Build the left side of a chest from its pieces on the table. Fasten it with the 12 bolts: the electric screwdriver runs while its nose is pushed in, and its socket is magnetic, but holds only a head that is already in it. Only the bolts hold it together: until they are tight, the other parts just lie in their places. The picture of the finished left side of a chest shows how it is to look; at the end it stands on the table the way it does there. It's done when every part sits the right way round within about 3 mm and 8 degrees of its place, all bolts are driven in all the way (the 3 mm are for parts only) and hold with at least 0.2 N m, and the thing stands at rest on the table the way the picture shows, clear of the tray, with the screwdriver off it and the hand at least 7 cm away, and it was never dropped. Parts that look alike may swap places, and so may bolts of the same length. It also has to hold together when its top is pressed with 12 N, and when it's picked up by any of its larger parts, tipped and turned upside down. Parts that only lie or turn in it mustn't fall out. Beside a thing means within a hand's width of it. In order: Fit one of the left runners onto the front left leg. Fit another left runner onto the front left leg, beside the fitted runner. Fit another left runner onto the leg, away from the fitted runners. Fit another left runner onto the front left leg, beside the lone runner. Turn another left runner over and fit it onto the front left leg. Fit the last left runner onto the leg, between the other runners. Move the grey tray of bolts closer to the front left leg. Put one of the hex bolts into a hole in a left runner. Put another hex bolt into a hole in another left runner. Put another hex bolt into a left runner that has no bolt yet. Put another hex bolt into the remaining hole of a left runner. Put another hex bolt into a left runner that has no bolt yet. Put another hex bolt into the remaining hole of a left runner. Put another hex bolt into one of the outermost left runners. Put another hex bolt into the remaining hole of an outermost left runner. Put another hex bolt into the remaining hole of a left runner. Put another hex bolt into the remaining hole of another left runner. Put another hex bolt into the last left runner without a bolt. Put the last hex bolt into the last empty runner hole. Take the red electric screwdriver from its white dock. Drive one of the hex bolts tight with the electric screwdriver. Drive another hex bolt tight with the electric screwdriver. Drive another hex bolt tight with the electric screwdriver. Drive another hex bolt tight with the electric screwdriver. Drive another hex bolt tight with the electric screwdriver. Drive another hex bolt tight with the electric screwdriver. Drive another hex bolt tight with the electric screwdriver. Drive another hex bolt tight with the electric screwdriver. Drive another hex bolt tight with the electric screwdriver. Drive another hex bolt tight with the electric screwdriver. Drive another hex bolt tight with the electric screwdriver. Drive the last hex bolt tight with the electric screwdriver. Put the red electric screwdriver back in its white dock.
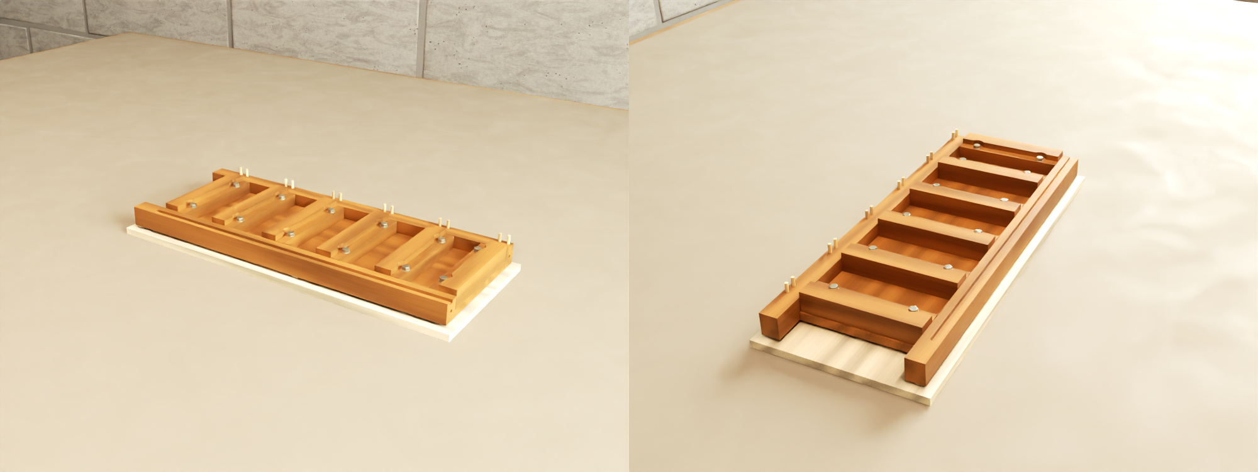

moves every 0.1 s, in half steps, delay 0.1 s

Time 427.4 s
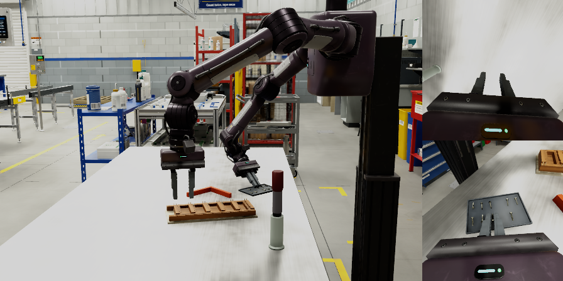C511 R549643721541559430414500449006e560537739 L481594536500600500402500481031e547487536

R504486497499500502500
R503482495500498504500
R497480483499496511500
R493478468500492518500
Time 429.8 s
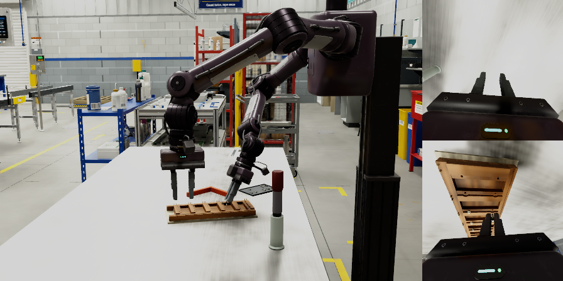C511 R513632638458588477537494407006e553537727 L481595535500600500402500481031e547487536

R501504498
R502500501500500500500
hold
hold
hold
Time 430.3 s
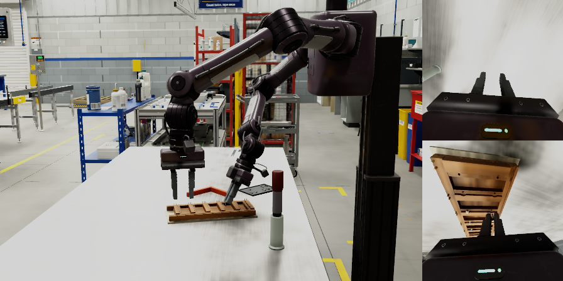C511 R513633638457587478538495407006e553538725 L481595535500600500402500481031e547487536

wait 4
R504500502
R504504502
R503506504
R502508501e495498491
R502508501
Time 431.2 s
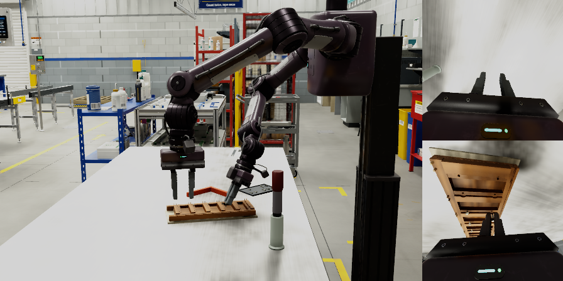C511 R513634638457587478537495407006e553538725 L481595535500600500402500481031e547487536

R502508501
R501506503
R501502503
hold
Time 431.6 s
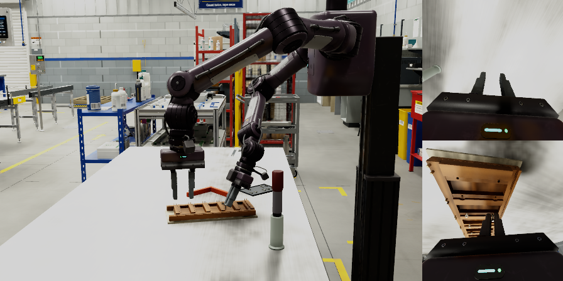C511 R513636638457587478537495407006e552538724 L481595535500600500402500481031e547487536

R500500500
hold
R503498499
R504500500
